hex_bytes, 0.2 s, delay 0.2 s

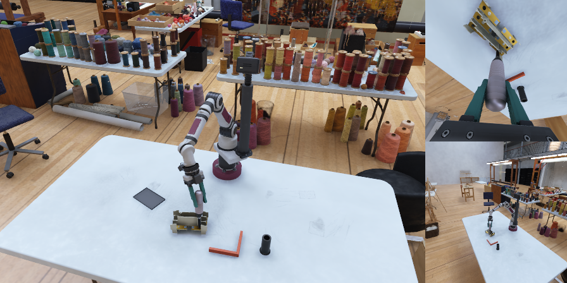R -56 974 1004, 23 92 -32, 81 0 58, 36. Camera 1174, 0 55 84, 100 0 0

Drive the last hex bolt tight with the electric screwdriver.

8087FC810800800800FF9
